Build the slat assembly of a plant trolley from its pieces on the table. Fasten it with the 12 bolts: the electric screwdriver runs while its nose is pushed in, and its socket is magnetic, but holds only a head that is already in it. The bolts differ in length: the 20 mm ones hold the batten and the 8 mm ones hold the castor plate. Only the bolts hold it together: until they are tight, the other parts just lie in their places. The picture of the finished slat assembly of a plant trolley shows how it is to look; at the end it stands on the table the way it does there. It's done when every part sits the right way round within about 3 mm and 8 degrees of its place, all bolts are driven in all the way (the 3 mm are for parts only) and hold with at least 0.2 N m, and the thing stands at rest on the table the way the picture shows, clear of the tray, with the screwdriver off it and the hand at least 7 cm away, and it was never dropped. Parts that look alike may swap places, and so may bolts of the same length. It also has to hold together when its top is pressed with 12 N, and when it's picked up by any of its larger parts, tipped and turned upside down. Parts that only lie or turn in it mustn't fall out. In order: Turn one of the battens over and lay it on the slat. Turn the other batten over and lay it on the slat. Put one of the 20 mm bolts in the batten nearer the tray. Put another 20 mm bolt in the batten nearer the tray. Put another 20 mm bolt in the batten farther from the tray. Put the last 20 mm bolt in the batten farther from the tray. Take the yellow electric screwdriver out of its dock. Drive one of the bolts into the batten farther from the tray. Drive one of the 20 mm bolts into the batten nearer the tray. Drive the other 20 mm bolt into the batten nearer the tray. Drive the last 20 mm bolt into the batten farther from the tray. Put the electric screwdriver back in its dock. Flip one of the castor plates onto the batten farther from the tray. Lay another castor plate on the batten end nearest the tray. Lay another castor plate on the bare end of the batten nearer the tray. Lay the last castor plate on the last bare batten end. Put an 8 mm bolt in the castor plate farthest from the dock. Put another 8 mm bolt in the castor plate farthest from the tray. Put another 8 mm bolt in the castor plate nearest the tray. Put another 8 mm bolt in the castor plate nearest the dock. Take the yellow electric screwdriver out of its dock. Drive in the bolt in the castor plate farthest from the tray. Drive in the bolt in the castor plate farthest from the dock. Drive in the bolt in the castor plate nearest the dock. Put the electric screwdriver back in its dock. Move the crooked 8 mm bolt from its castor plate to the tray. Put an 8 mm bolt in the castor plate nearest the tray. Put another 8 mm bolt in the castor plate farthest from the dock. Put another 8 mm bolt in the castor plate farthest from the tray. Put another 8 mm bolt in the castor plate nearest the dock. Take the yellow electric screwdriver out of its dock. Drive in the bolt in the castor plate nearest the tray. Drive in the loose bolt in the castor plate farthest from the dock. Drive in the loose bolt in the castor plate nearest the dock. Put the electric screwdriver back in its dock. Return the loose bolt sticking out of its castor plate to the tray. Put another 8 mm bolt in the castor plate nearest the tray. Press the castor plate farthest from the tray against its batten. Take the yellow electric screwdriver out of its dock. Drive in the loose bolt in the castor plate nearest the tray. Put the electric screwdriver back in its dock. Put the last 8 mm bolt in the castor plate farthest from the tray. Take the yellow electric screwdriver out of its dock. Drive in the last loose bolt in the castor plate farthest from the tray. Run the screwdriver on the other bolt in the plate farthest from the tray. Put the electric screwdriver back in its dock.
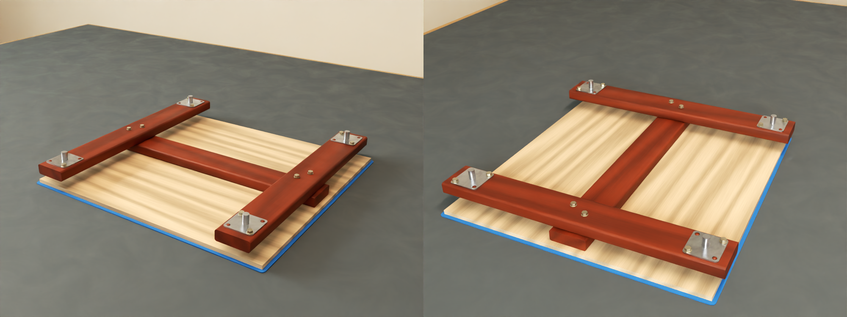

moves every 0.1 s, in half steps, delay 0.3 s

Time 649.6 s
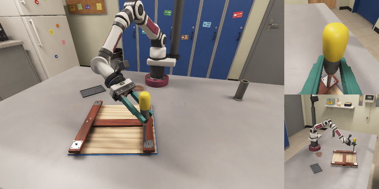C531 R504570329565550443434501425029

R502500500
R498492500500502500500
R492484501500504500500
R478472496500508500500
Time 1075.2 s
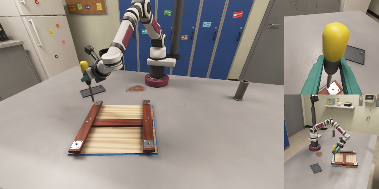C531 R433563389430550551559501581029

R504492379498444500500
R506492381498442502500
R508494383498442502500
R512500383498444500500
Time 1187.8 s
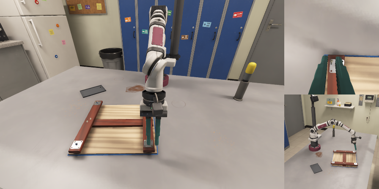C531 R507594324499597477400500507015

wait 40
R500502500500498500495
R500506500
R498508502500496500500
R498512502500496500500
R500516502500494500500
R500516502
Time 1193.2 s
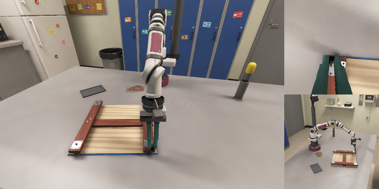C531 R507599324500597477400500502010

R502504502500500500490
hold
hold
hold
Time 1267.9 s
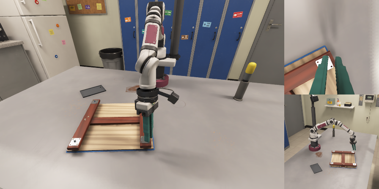C531 R504594329501598478465480409014

R500500502499422518500
R500500500499422518500
R500500500501422518500
R500500502501422518500
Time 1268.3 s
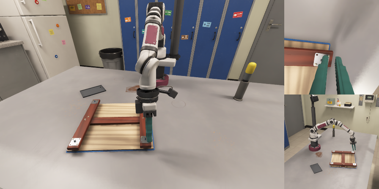C531 R504594329501598479523479405014

R500500502501422516500
R498500502501424516500
R498500502501426516500
R500500502499430516500
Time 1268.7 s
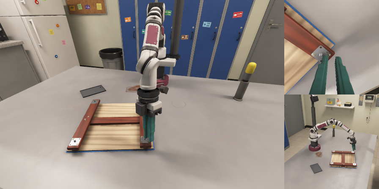C531 R504594329500598480569485429014

R500500500499442514500
R500500500501454510500
R500500500501468508500
R500500502500482504500
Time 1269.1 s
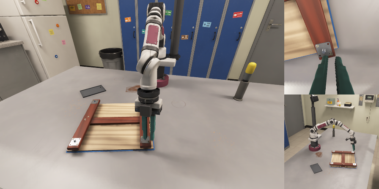C531 R504594330500598480598496478014

R502500500500492502500
R500500500500496502500
hold
hold
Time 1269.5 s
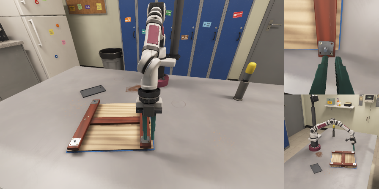C531 R504594330499598480600500495014

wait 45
R500500500500500500503
R500506498
R500512496
R502514496500498500500
R502514496500498500503
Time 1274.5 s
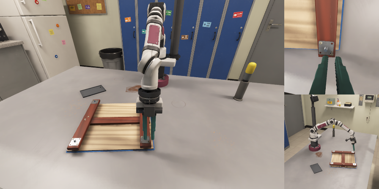C531 R504594330499598480600500495014

R502512498500500500494
R500508500
R500506500
R498506500
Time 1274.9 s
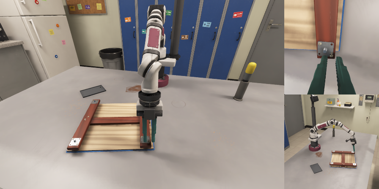C531 R504597329499598480600500496017

R498504500
R498504500
hold
R500502500
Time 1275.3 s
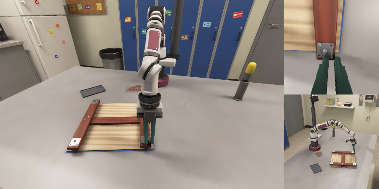C531 R504598329499598480600500496011

hold
R500502500500500500489
hold
hold
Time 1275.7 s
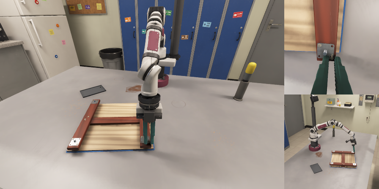C531 R504599329499598480600500496011

hold
hold
hold
hold
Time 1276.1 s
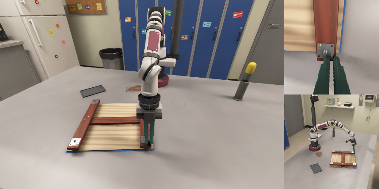C531 R504599329499598480600500496006

hold
hold
hold
hold
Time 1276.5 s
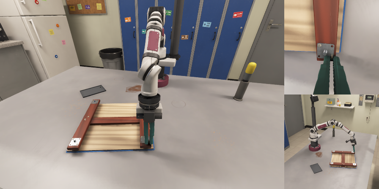C531 R504599329499598480600500496006

hold
hold
hold
hold
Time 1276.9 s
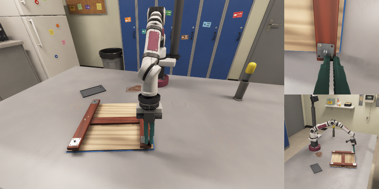C531 R504599329499598480600500496006

hold
hold
hold
hold
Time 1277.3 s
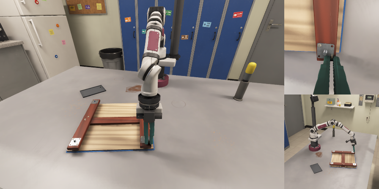C531 R504599329499598480600500496006

hold
hold
hold
hold
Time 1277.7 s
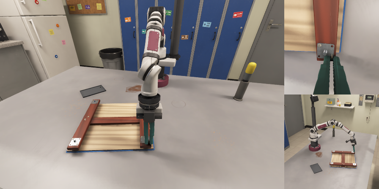C531 R504599329499598480600500496006

hold
hold
hold
hold
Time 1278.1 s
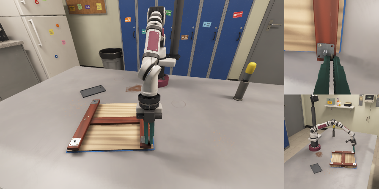C531 R504599329499598480600500496006

hold
hold
hold
hold
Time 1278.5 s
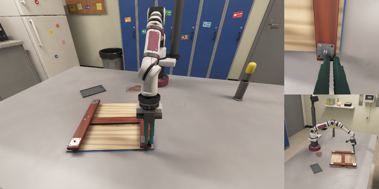C531 R504599329499598480600500496006

hold
hold
hold
hold
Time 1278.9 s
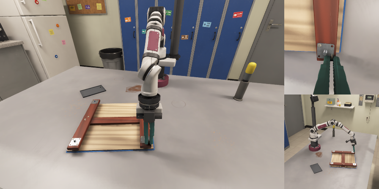C531 R504599329499598480600500496006

hold
hold
hold
hold
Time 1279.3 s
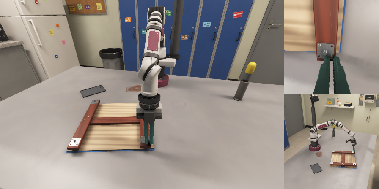C531 R504599329499598480600500496006

hold
hold
hold
hold
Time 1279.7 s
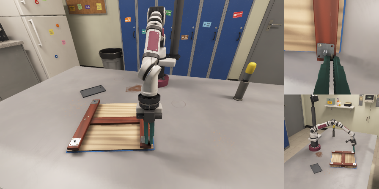C531 R504599329499598480600500496006

hold
hold
hold
hold
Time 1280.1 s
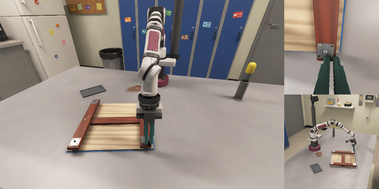C531 R504599329499598480600500496006

hold
hold
hold
hold
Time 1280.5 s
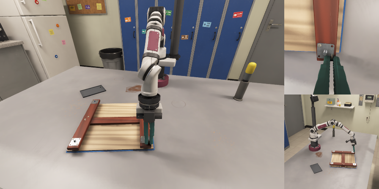C531 R504599329499598480600500496006

hold
R500500500500500504500
R500500500501500508500
R500500500501500512500
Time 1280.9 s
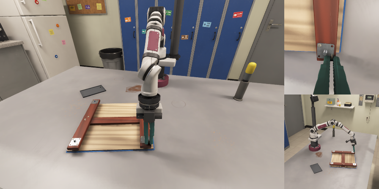C531 R504599329499598480600500496006

R500500500501498514500
R500500500501498514500
R500500500499500514500
R500500500499500514500
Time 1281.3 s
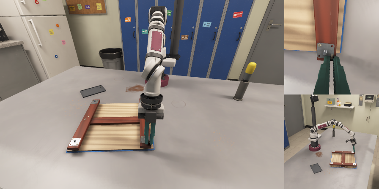C531 R504599329493598481600506496006

R500500500501500514500
R500500500501500516500
R500500500499500516500
R500498500499500512500
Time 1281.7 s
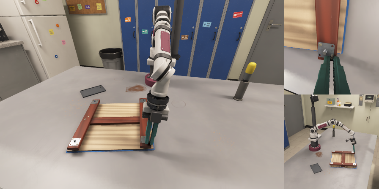C531 R504599329483597481598517496006

R500498500501500510500
hold
hold
hold
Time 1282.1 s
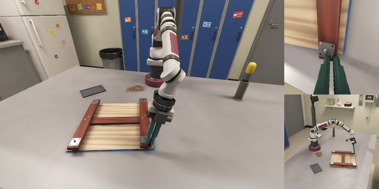C531 R504599329471594481596529496006

hold
hold
hold
hold
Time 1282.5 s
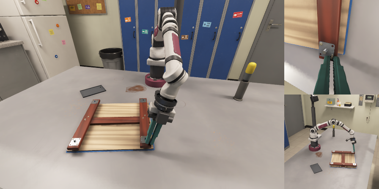C531 R504599329470593481595530496006

hold
hold
hold
hold
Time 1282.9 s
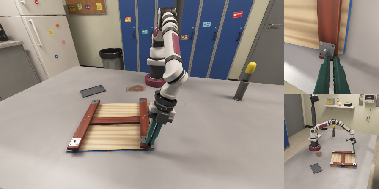C531 R504599329470593481595530496006

hold
hold
hold
hold
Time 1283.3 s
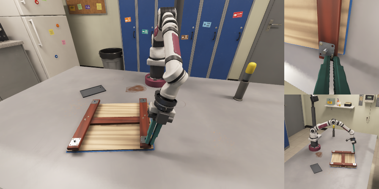C531 R504599329470593481595530496006

hold
hold
hold
hold
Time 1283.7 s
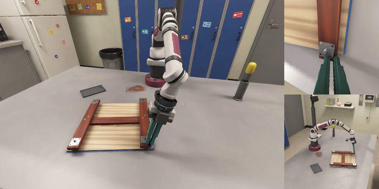C531 R504599329470593481595530496006

hold
hold
hold
hold
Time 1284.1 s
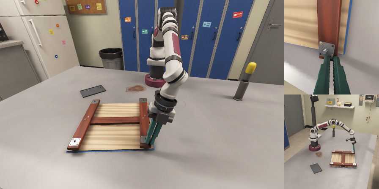C531 R504599329470593481595530496006

hold
hold
hold
hold
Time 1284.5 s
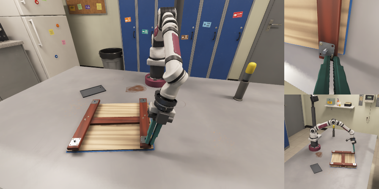C531 R504599329470593481595530496006

hold
hold
hold
hold
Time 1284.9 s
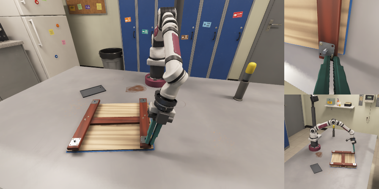C531 R504599329470593481595530496006

hold
hold
hold
hold
